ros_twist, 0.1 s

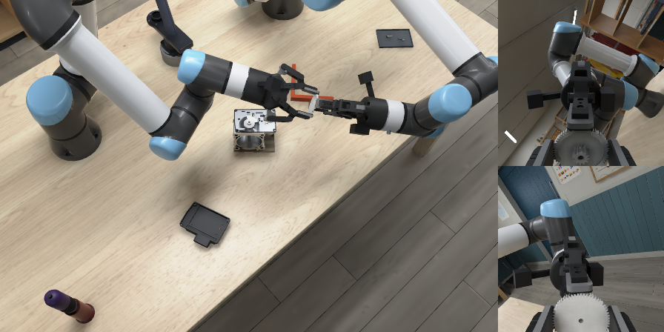R 546 16 303, 75 61 -26, 48 -77 -43, 48. L 572 41 294, -67 -71 21, -47 19 -86, 48. Camera 916 -481 1163, -34 30 -89, 66 75 0

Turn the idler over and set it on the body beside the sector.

right_twist: {linear: {x: 0.000, y: 0.000, z: 0.000}, angular: {x: 0.00, y: 0.00, z: 0.00}}
right_gripper: {position: 0.039}
left_twist: {linear: {x: 0.000, y: 0.000, z: 0.000}, angular: {x: 0.00, y: 0.00, z: 0.00}}
left_gripper: {position: 0.058}
